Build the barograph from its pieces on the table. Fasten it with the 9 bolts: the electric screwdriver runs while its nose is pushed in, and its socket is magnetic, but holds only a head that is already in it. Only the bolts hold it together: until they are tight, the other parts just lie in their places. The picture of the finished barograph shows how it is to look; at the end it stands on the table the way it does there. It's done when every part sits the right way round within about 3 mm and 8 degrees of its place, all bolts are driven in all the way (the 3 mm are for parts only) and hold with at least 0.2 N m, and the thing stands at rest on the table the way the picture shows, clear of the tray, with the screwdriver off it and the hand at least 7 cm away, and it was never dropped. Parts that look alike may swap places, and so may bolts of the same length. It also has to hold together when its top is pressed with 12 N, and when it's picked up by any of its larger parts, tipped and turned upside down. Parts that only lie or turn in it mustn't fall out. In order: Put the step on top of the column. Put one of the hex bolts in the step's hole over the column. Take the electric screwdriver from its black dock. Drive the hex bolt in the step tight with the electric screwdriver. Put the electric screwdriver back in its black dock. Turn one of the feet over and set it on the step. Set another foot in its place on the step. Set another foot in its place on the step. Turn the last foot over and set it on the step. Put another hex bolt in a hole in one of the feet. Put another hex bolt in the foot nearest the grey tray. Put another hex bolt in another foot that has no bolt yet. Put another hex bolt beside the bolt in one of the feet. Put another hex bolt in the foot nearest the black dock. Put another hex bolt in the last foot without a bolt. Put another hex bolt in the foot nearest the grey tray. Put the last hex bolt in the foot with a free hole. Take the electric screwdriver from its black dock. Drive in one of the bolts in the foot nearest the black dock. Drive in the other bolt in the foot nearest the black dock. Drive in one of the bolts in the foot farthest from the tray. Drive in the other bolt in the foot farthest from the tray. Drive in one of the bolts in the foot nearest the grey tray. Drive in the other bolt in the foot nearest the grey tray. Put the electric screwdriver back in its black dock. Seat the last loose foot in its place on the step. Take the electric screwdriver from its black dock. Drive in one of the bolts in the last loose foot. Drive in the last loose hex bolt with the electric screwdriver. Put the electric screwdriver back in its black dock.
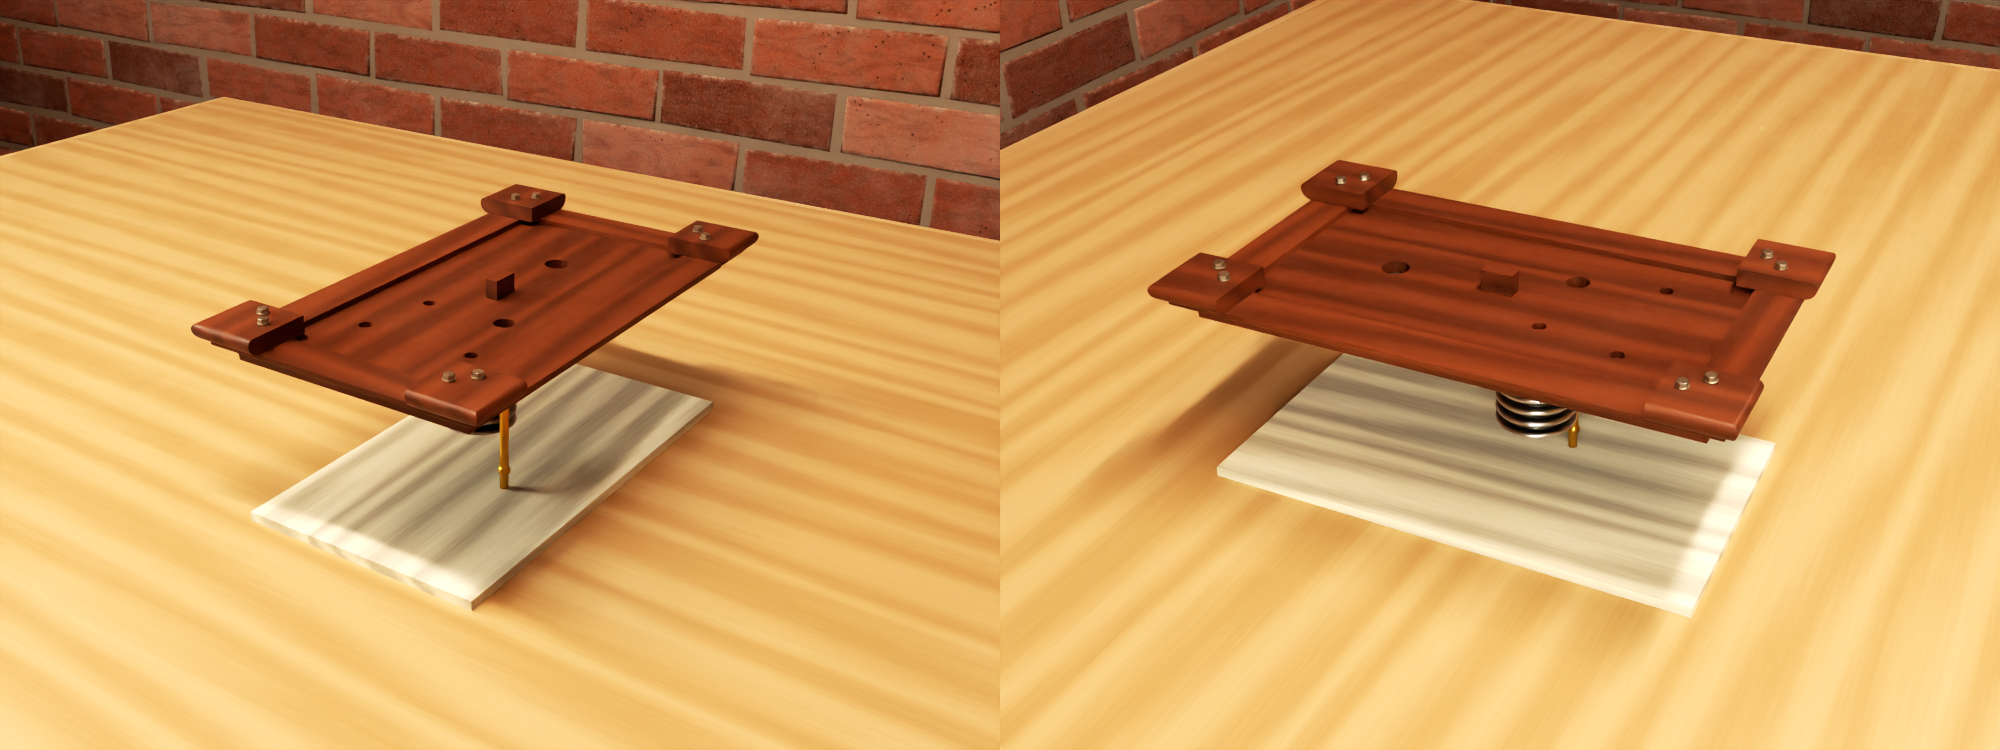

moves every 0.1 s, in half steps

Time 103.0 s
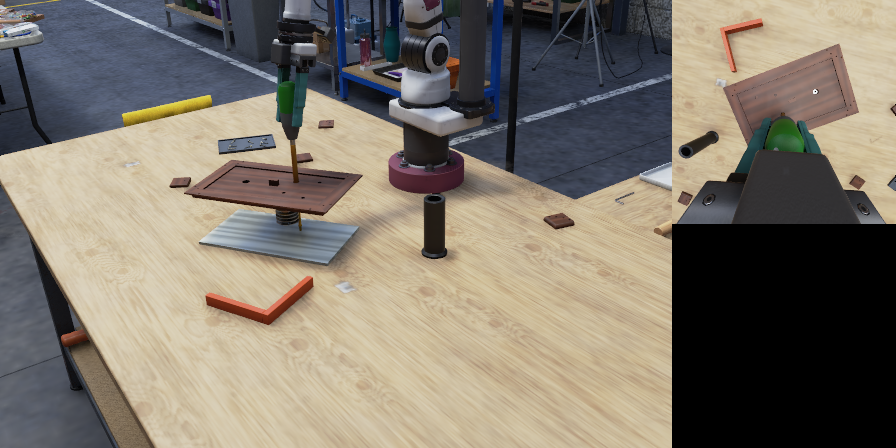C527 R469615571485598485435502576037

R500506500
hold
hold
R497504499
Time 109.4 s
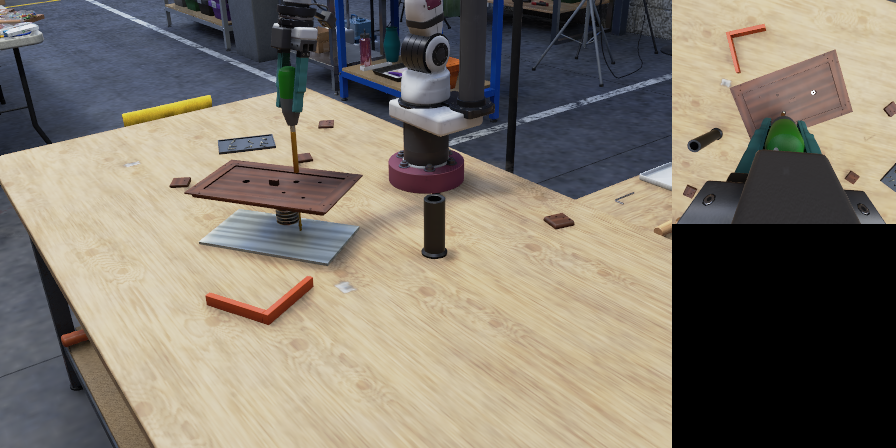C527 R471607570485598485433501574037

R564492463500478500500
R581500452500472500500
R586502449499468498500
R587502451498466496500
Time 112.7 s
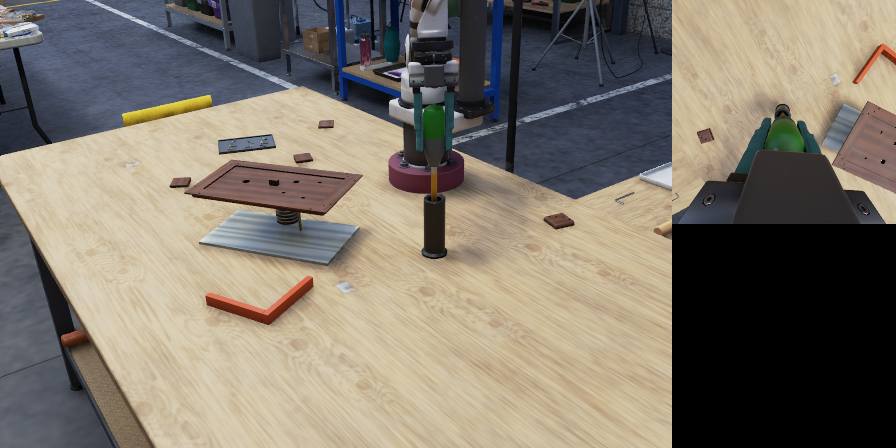C527 R533623543499598479400501506037

R504566498
R502552499
R500532500
R499520503
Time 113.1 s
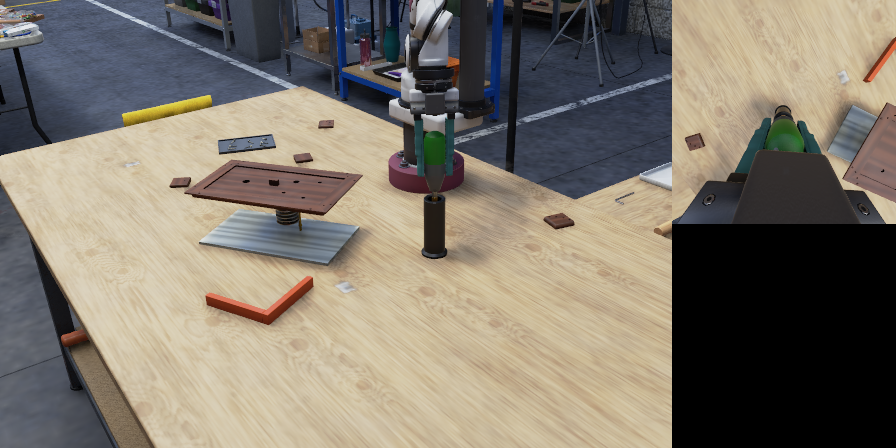C527 R533633543499598479400501506037

R497512504
R498510501
R498512501
R500514500
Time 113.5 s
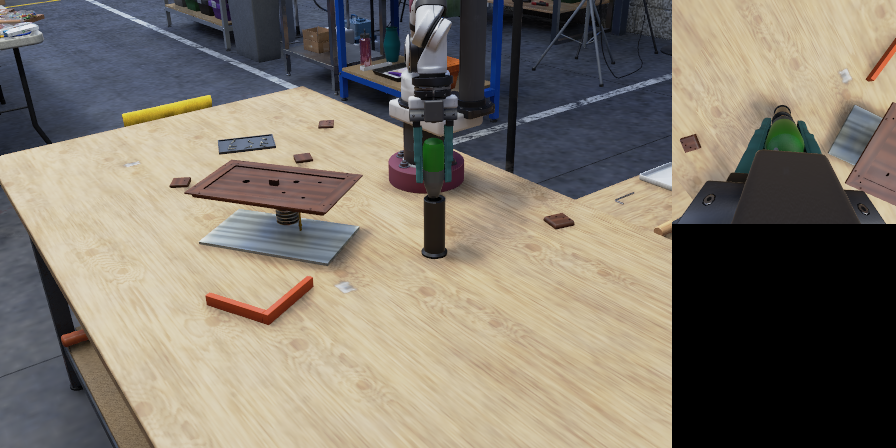C527 R533637543499598479400501506037

R500514500
R500512500
R500512500
hold
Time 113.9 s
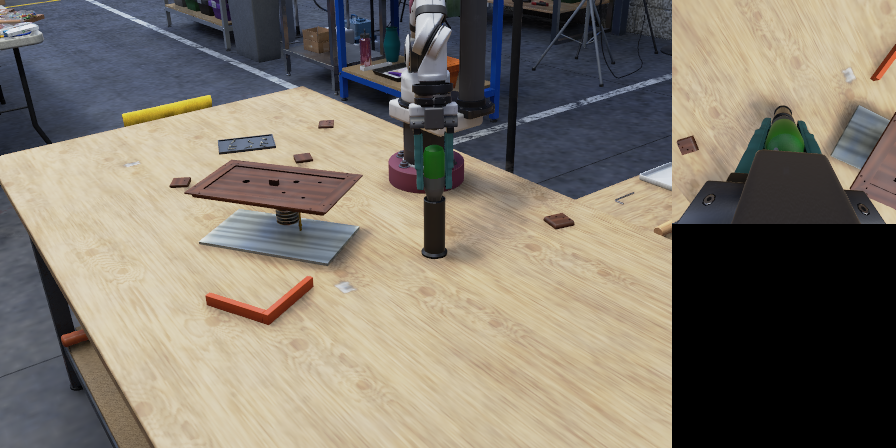C527 R533639543500598479400501506037

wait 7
R496502500501500502523
hold
hold
hold
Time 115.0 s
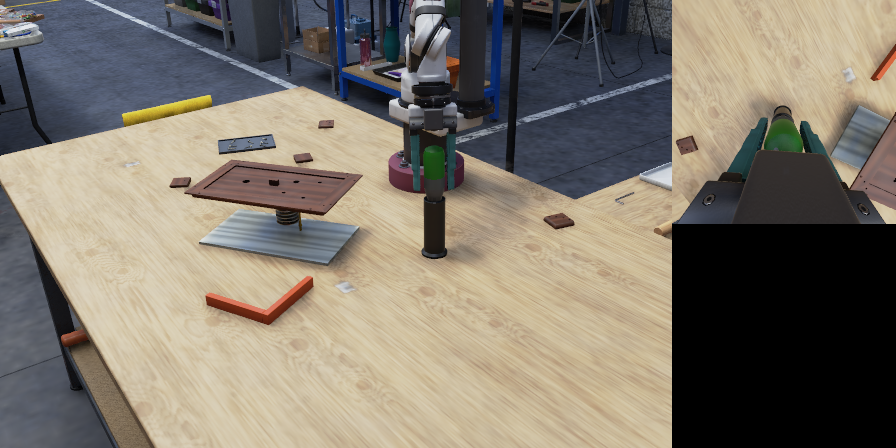C527 R533640543500598479400501506054

hold
hold
hold
hold
hold
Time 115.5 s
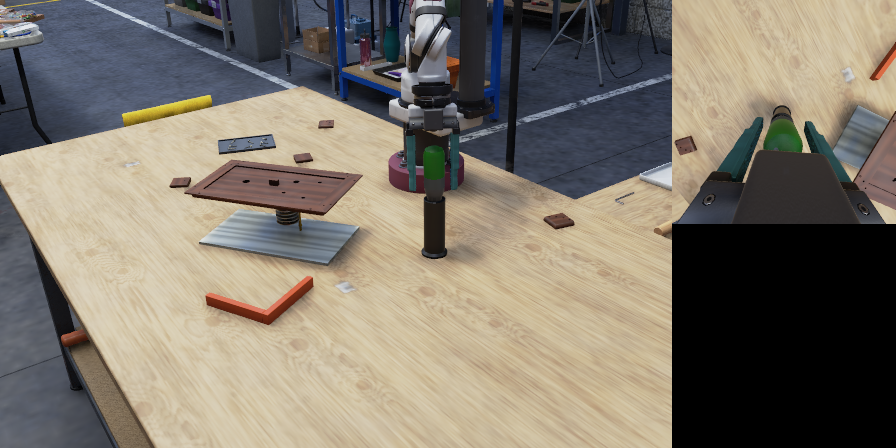C527 R533640543499598479400500506060

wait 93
R501492502
R502470508
R502452513
R500444513
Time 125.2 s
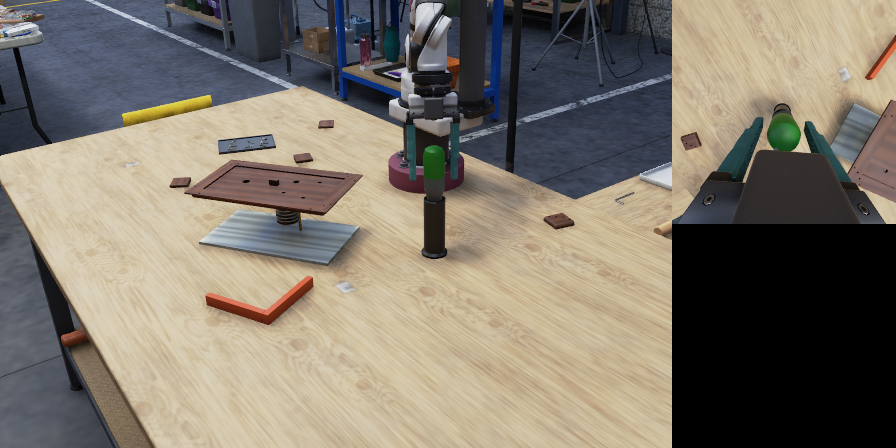C527 R533634544499598479400500506060

R502440513
R502442513
R499446503497500499500
R498454474493500499500
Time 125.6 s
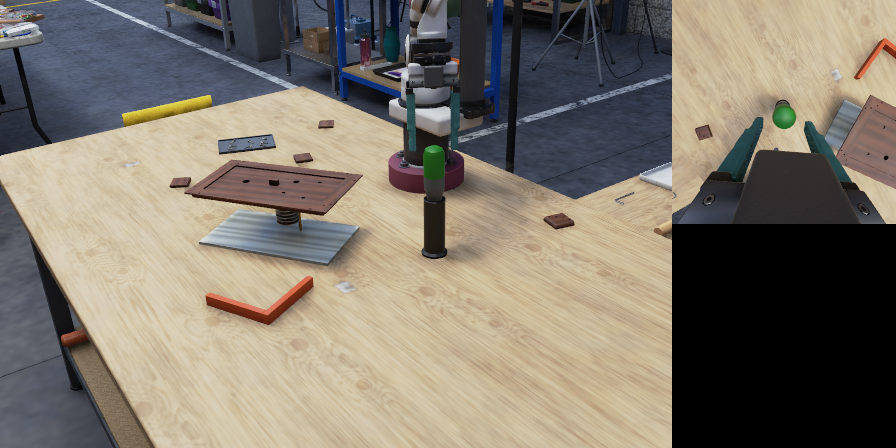C527 R533621546499597478400501506060

R499460453489500501500
R498460447485500501500
R497458445485500501500
R497456441485500501500
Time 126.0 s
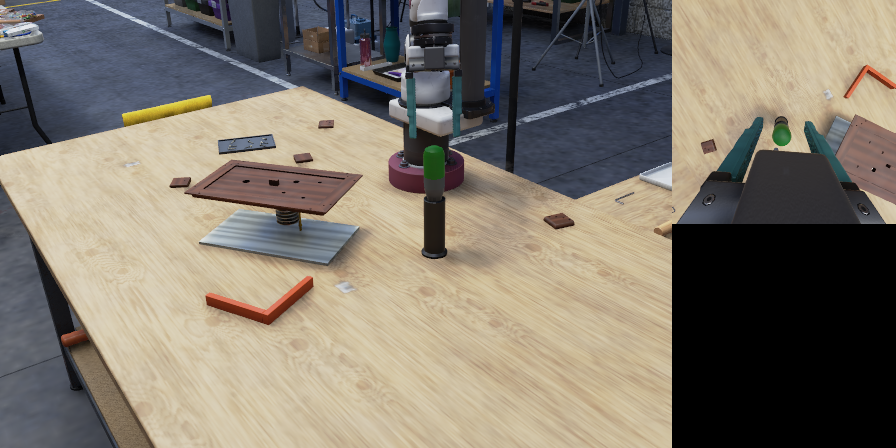C527 R532613537499595470400501506060

R499456440485500501500
R498456443483500502500
R497450441482500500500
R497440432480498501500
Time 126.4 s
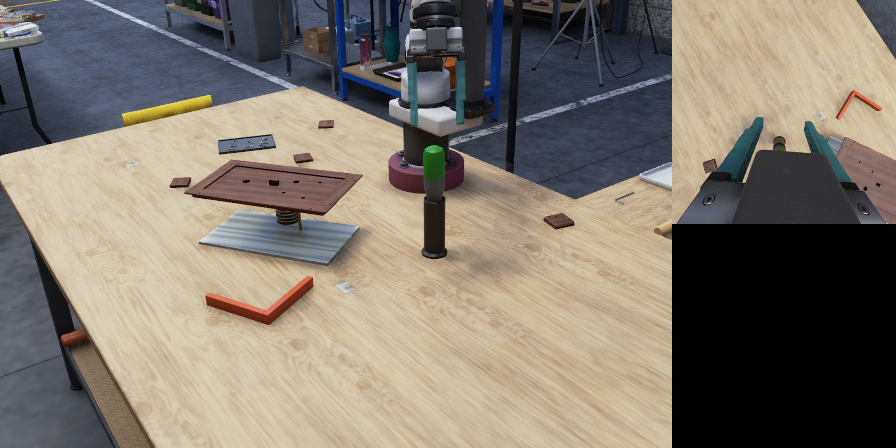C527 R532602522498591458400501506060

R497432423477498503500
R500424421474500502500
R502422420475500499500
R505422421476498501500
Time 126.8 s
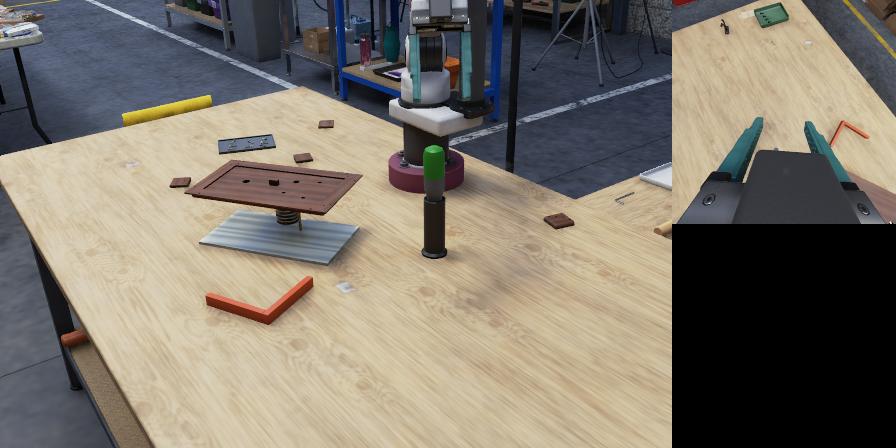C527 R532588508497584446400500505060

R508424422476496501500
R514424421476496501500
R524426423476494501500
R541434426477492498500
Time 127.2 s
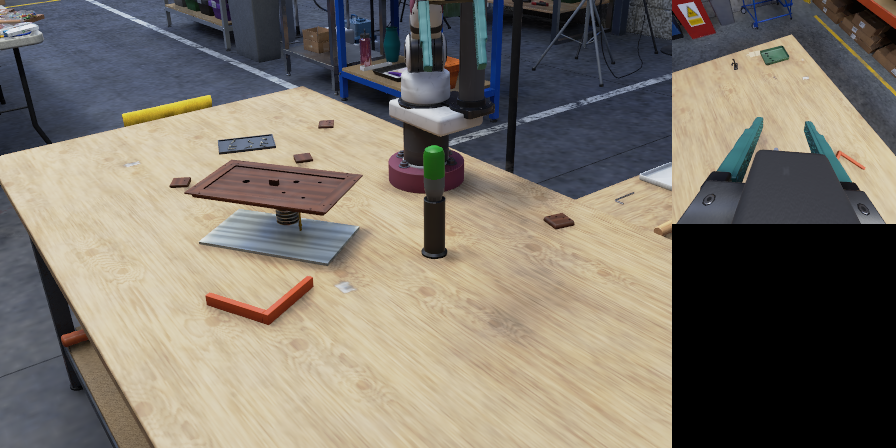C527 R535570489498573432400500502060

R559446430479490499504
R577466436484486499500
R592490447490484498500
R597516462497482499500
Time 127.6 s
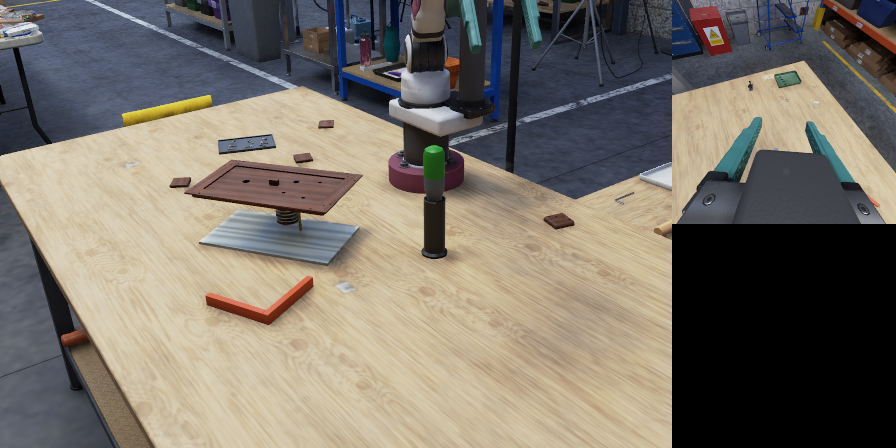C527 R548562476504566425400500494064

R598534477502482499500
R598546490504482500500
R595552501507482501500
R591554512509482500503
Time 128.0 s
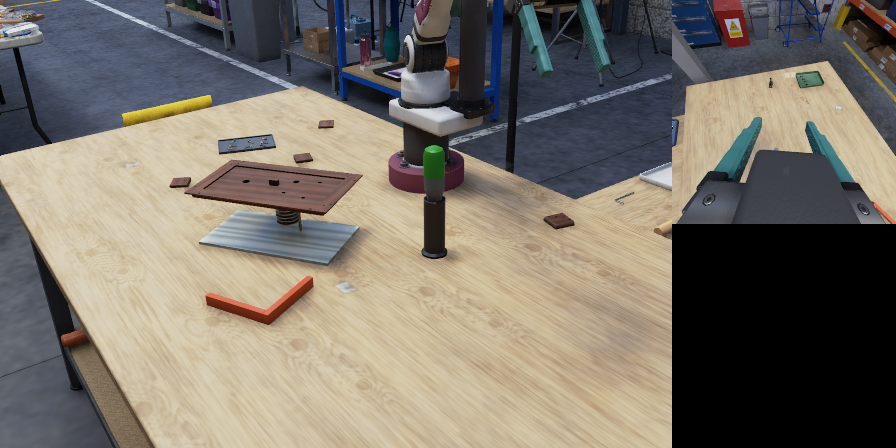C527 R571571472514569429402500480064

R589556520512482501500
R588558527513484503500
R584562534513484504495
R578566539515484503500
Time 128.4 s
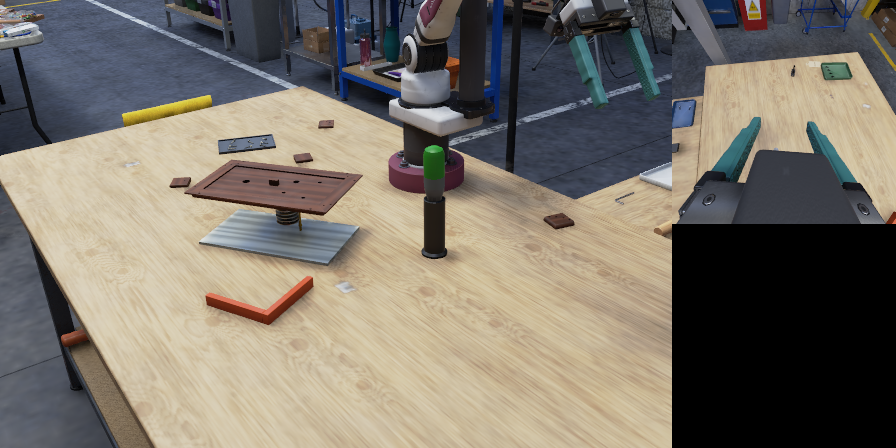C527 R590584477520575438405500469063

R573568542515484503500
R569568543516484505500
R567568549517484507500
R563570558517484507500
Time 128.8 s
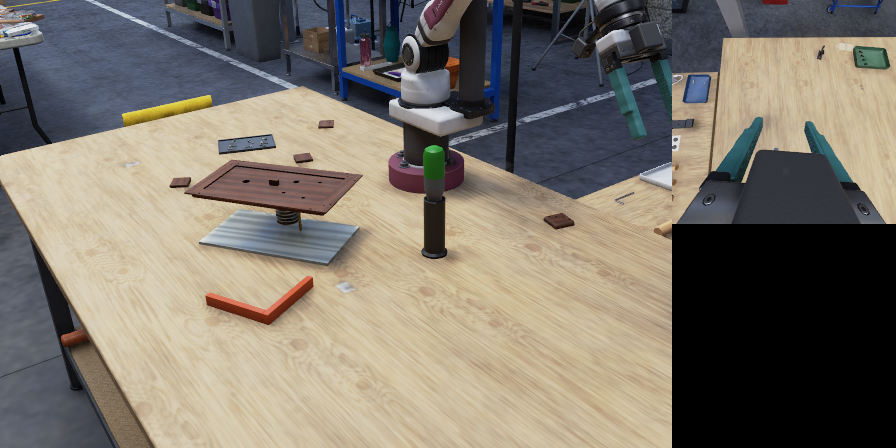C527 R606599487523583449409500458061

R556570566517486507500
R545570571518486509500
R538572575519486511500
R535574574519486511500
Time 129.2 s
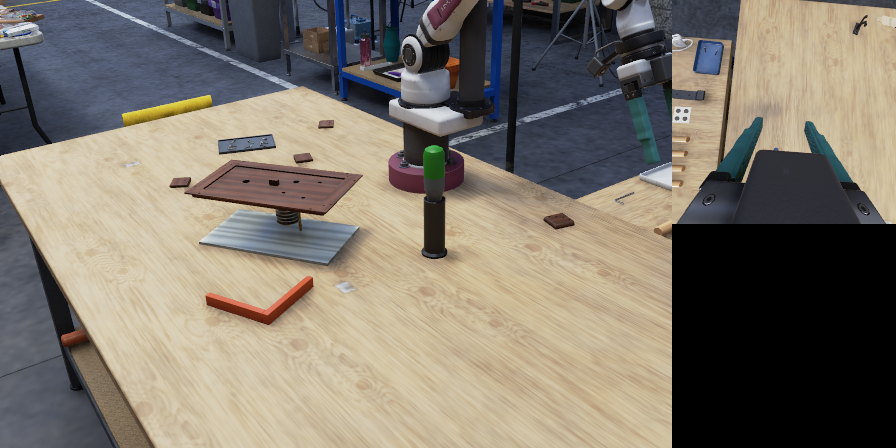C527 R616614502522590463414500449061

R529572575521488510500
R521568577522488512500
R510564582520488512500
R500562588521488514500
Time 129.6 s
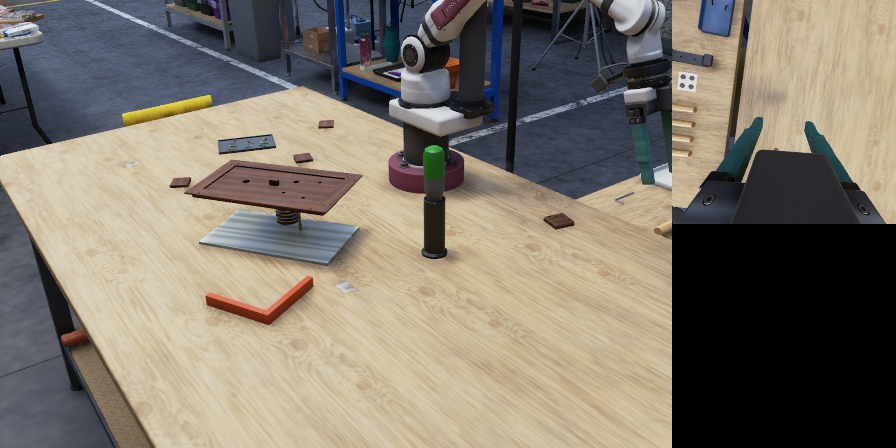C527 R621628517517595476419500442061

R492558589521490514500
R484556587520490517500
R475550582520492517500
R466544580519494515500
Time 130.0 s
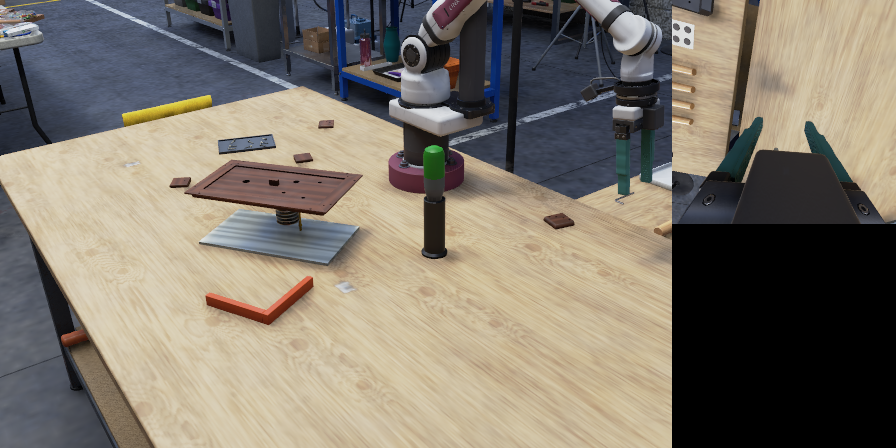C527 R618642538506600492424500435061

R462536571518494513500
R463526559515496512500
R463520550513498512500
R463520546513498512500
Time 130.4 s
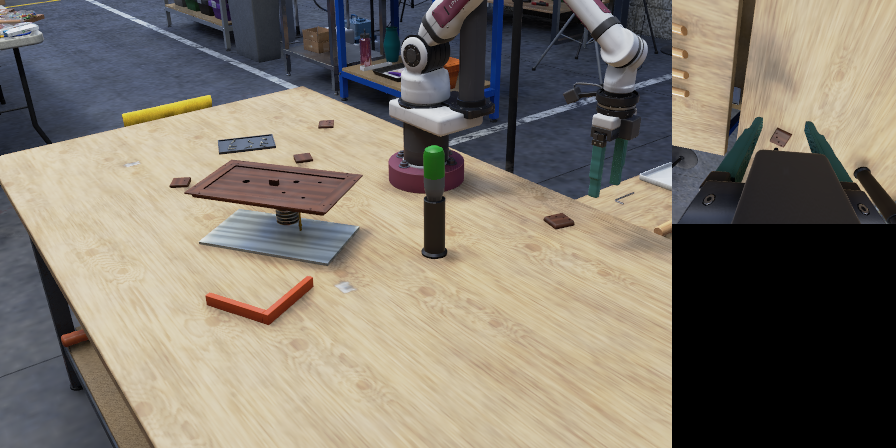C527 R610648552498600503426500433061

R464522543513498512500
R464520545512498510500
R465518547512498510500
R467518546512500510500
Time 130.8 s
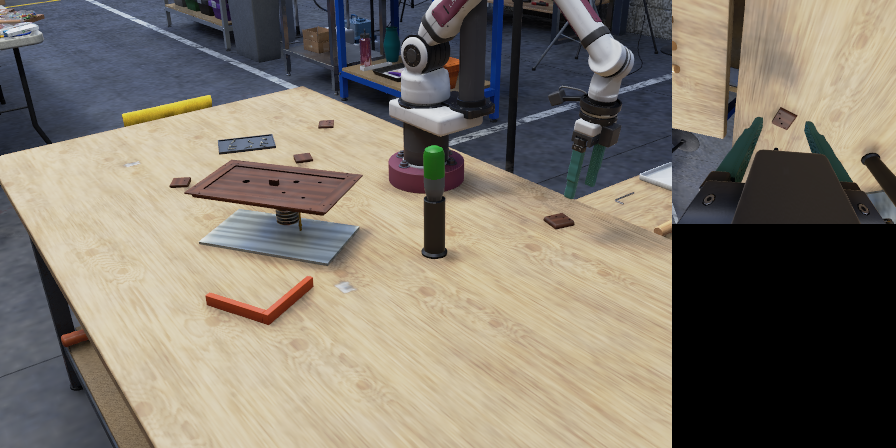C527 R602653562490599511427500432061

R472516537510500511500
R485508519
hold
R500500500
hold
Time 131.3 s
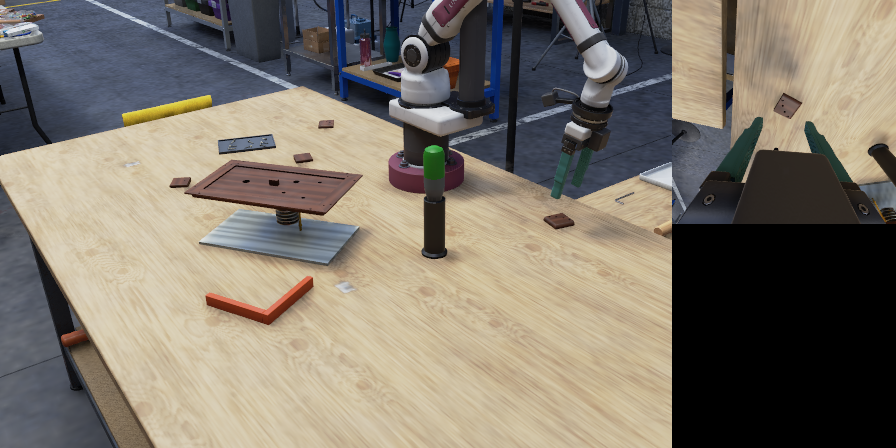C527 R599655567486598515427500432061

hold
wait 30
R500502500502500499503
R498508501508508503500
R497514499515520508495
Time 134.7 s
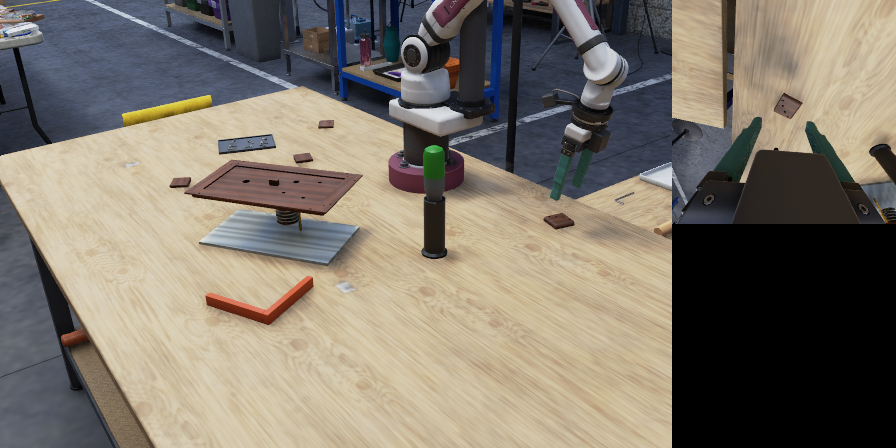C527 R599656567485597518425501434064

R496522496524530512500
R493530495529536517490
R493530495530538519500
R496528496530538519500
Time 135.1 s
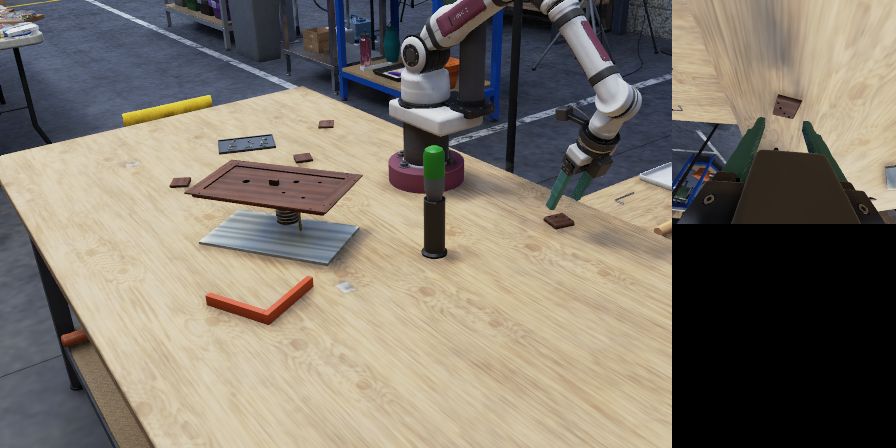C527 R597661566482589542411503455054

R495530498523528515500
R494532501513514509500
R497528504504506504500
R498522505
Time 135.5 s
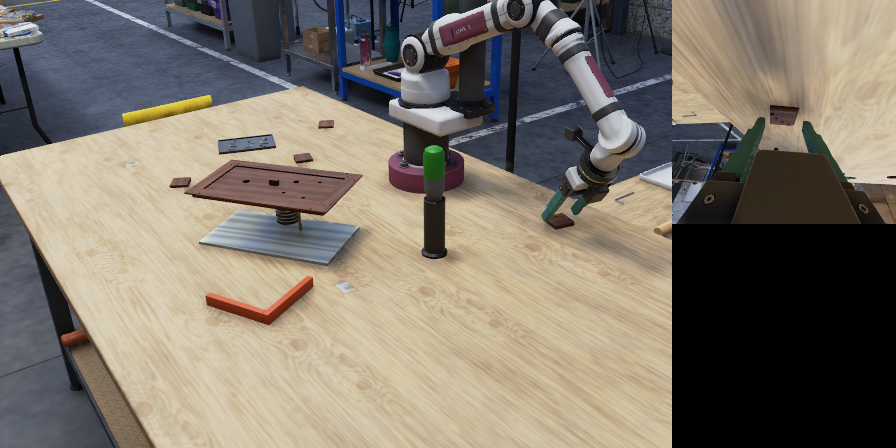C527 R597668566482581555405500469054

R498518505
R497516504
R499510503
R500504500499500498460
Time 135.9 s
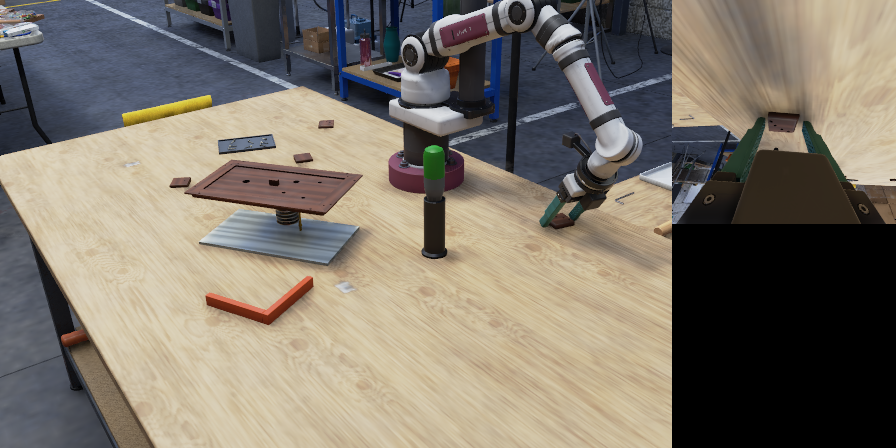C527 R596671567482582555405500469054

R500500500500500500460
R500500500500500500460
R500500500500500500460
R499500498500500500490
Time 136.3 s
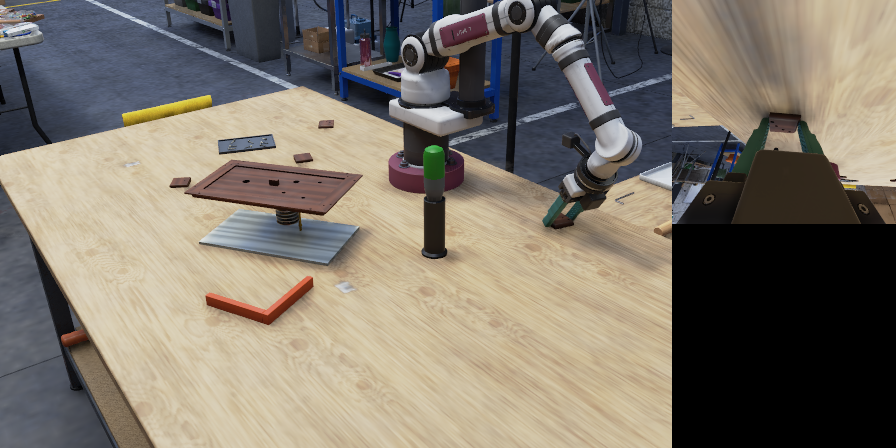C527 R596671567482582555405500469041

R500500500500500500490
R500500500500500500490
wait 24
R500494500
R502482499
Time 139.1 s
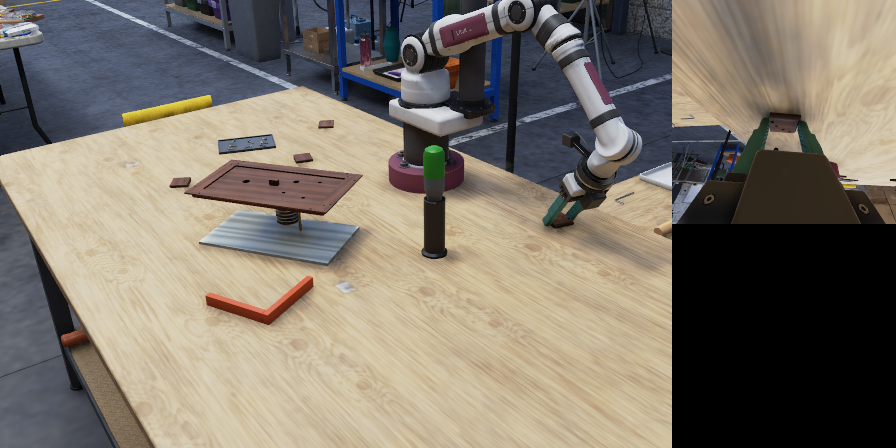C527 R596670567482582555405500469041

R499474494496504504500
R493470486490508512500
R484474472481518521500
R477480455471528531500
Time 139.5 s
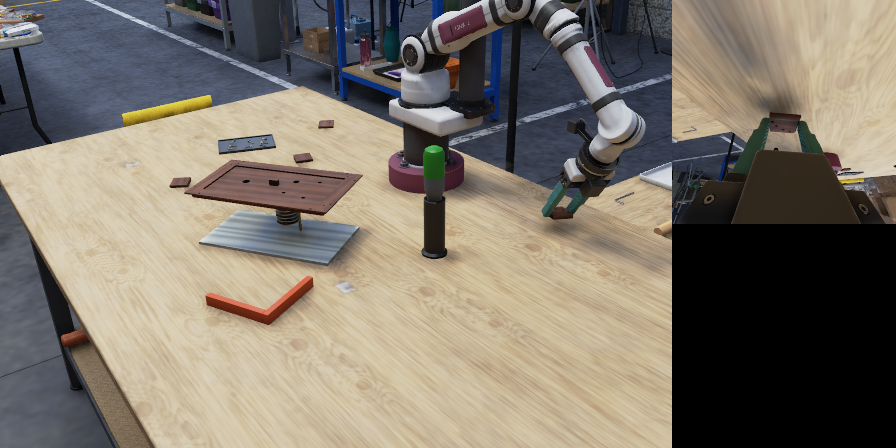C527 R594665563479584550403490476041

R474484444461534538500
R472486440456536541500
R471486438455538539500
R470484437453538535500
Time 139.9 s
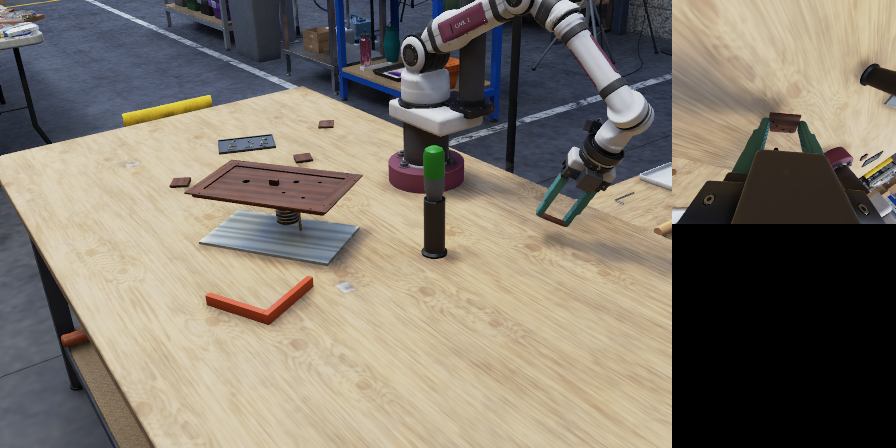C527 R587661549463588529411458516041

R468486438450538534500
R468492438448536535500
R469496435447536533500
R469498435446536530500
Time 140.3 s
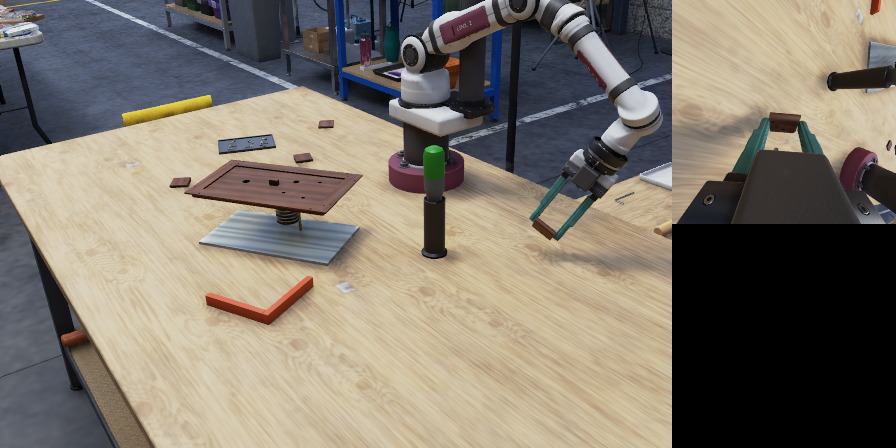C527 R581659536446584509433451556041

R469504435442536527500
R469510435442534527500
R469510435441532525500
R470508437440530524500
